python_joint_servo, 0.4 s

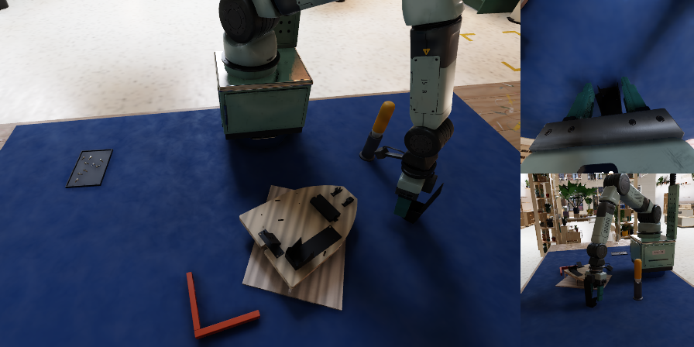R joints -43 58 -1 99 7 13 -10, 390 323 34, 12 12 -99, -71 70 0, 50. Camera 740 -129 633, -65 12 -75, 16 99 2
arm.servo_j([-0.743, 1.019, -0.018, 1.734, 0.126, 0.228, -0.179])
arm.gripper.move(0.050)

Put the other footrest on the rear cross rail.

arm.servo_j([-0.746, 1.026, -0.020, 1.731, 0.130, 0.223, -0.173])
arm.gripper.move(0.029)
